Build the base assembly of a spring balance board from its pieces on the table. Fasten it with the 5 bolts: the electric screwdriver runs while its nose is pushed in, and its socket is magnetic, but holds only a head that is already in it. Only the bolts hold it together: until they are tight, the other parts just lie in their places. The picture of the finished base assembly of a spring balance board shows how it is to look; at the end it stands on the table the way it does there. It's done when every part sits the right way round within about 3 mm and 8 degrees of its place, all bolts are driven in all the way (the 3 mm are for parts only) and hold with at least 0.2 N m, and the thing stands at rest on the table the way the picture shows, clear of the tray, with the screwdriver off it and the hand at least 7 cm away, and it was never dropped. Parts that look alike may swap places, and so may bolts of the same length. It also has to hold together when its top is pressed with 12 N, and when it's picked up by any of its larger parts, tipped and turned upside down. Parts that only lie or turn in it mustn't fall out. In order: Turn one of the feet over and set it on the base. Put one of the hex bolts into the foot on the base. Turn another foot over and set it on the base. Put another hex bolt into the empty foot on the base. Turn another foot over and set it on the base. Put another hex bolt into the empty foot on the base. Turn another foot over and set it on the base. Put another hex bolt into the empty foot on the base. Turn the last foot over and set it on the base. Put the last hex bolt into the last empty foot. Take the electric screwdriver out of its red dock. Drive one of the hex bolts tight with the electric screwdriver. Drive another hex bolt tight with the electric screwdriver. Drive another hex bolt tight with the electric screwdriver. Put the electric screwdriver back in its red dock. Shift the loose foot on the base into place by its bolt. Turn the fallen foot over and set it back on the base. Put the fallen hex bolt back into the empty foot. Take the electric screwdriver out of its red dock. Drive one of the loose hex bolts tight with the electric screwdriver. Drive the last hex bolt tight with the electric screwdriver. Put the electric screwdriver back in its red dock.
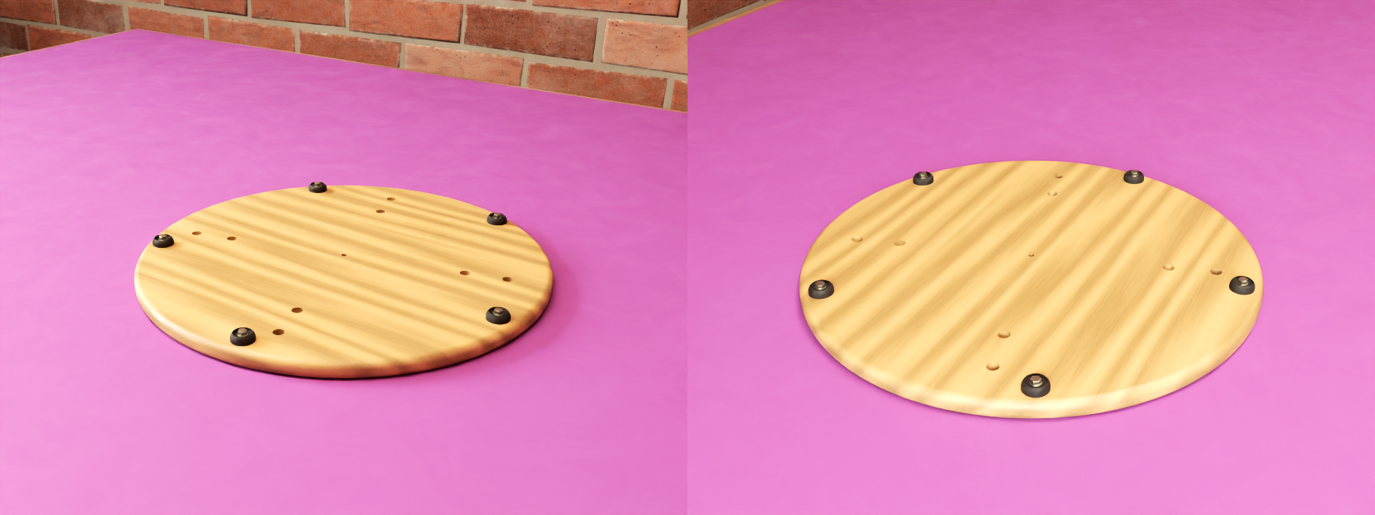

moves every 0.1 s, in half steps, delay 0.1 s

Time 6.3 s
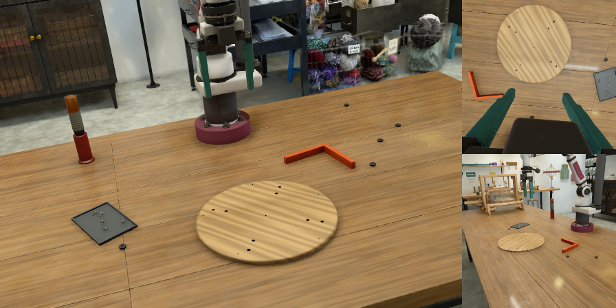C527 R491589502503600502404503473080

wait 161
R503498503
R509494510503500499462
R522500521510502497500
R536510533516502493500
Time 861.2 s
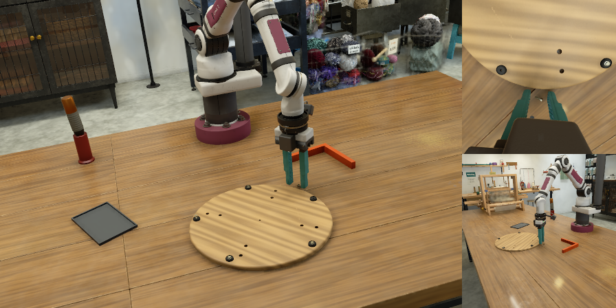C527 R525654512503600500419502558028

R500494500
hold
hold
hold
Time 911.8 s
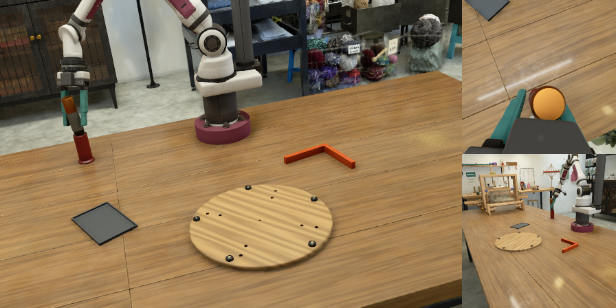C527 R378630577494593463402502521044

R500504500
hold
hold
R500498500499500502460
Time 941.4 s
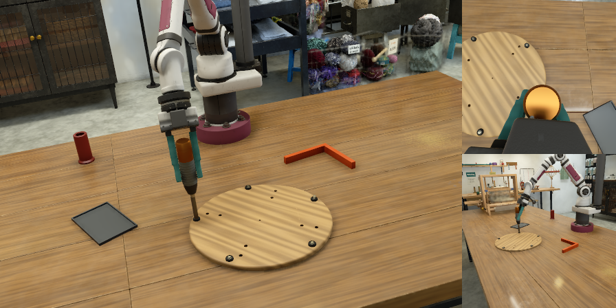C527 R466629484511589457402503480032

hold
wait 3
R497508501
R499502502
R497498501
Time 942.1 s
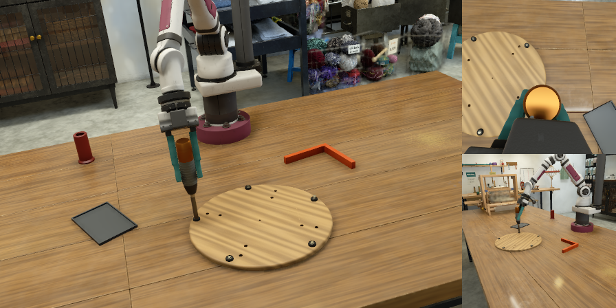C527 R466628483511589457402503480032

R491500501504500495500
R485504501505500487500
R478506500505502482500
R477504500506502479500
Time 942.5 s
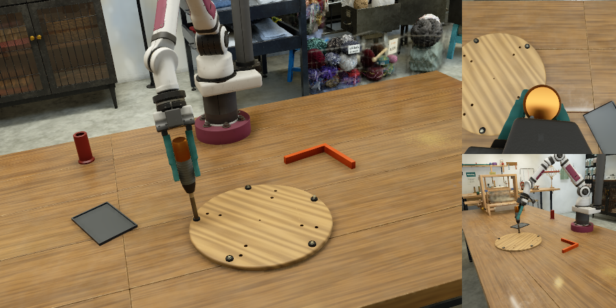C527 R464628483516589458402508479032

R475506499507502477500
R473504498505500476500
R475504497504500478500
R478504496505502481500
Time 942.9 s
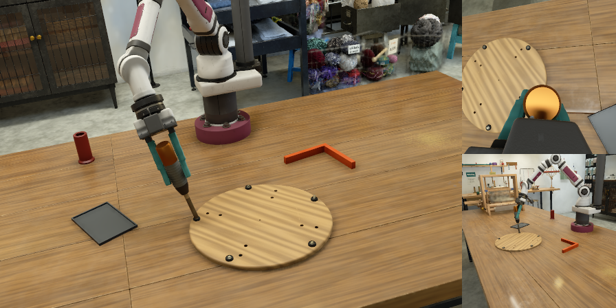C527 R459628483533586461406527480032

R482502497504502484500
R486500497500502489500
R494496498500500496500
R501490498
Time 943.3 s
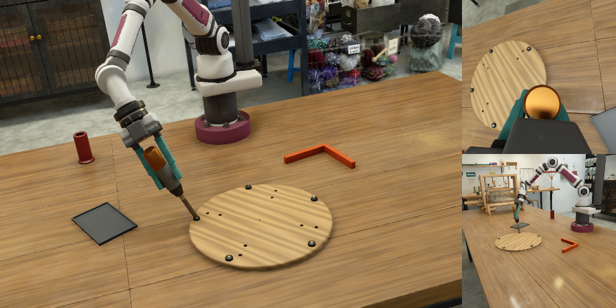C527 R455629482544582463410540481032

R509486499499498502500
R518482503501496503500
R537480504502490507500
R558480505501486509500
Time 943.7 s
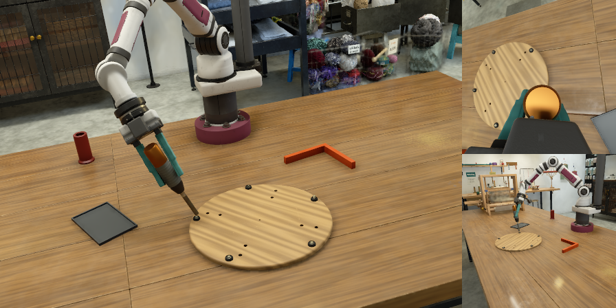C527 R457626482543583464410539480032

R582480510502482511500
R597482514499480513500
R605484517498478512500
R606486519498478512500
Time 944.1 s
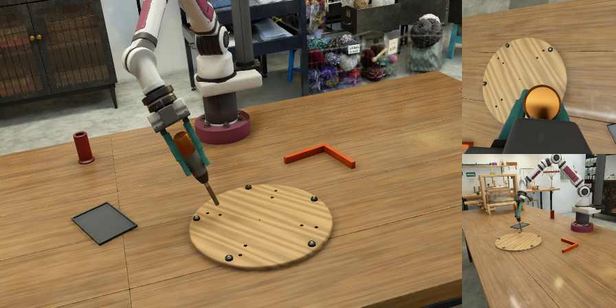C527 R473623484540587469410530469032

R606488519496476511500
R606492519494476510500
R607496518491476512500
R606498515489474513500
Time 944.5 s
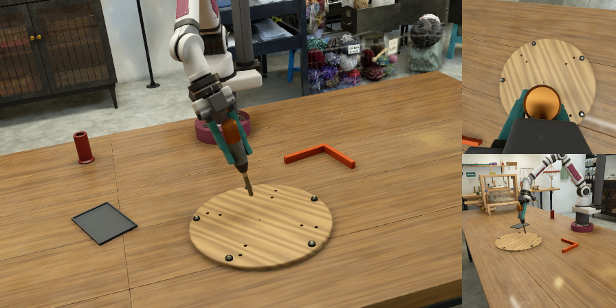C527 R496621488536589473414521454032

R599498517487474512500
R590498517488476510500
R573500515488480508500
R556502511491484507500
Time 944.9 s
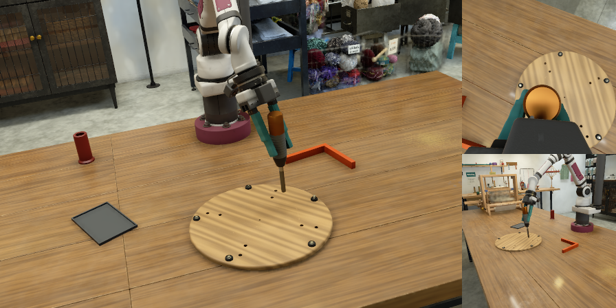C527 R517621492532590471422507438032

R536506507494490504500
R519506505497494501500
R507504503
hold
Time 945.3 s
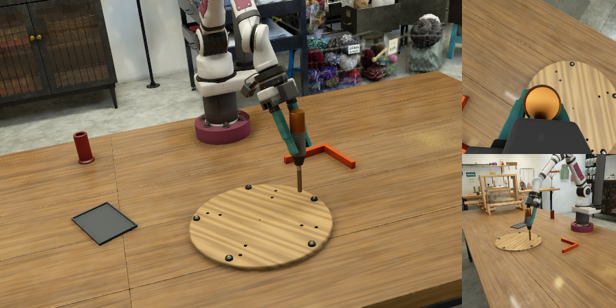C527 R526622493531590469427501431032

hold
hold
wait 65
R504498501498500499500
R510498502499500497500
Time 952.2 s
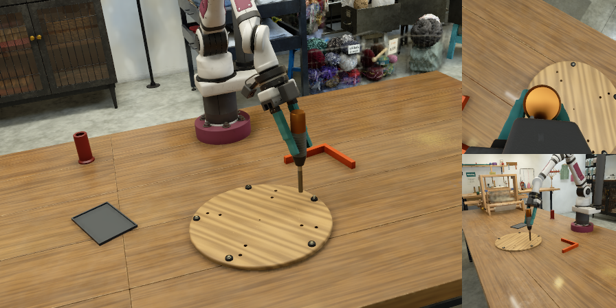C527 R526622493531590469428501431032

R517500500
R523502500
R523504502
R518506503
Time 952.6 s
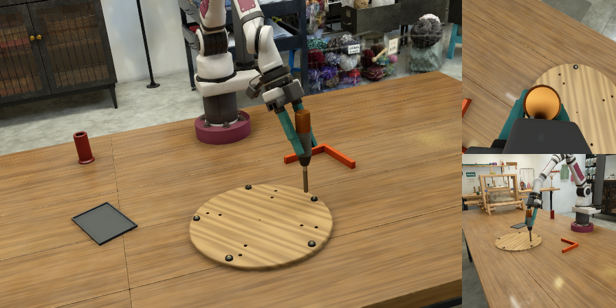C527 R529623494532589469428502431032

R513506501
R509504499
R504502500
R502502501
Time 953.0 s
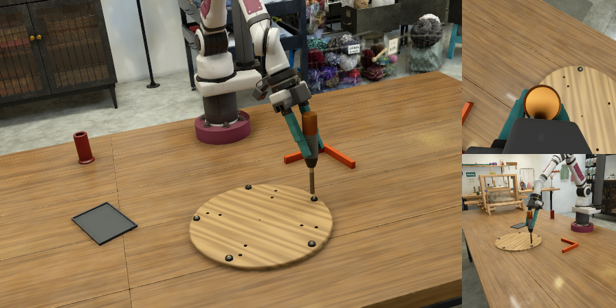C527 R532624494532589469428502431032

hold
hold
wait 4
R500502500
R502506501
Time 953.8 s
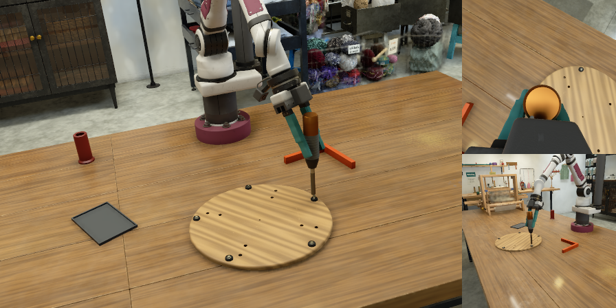C527 R533625494532589469428502431032

R502508501
R500508500
R500510500
hold
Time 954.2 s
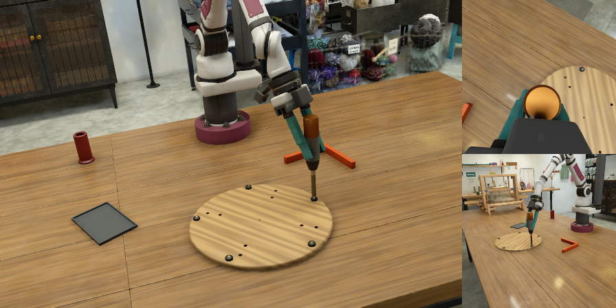C527 R533627494532589469428502431032

hold
R499504502
R500506500
R500508500
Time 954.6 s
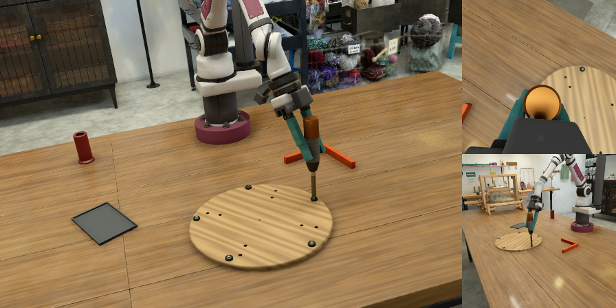C527 R533627494532589468428502431032

hold
hold
R500506500
R500508500
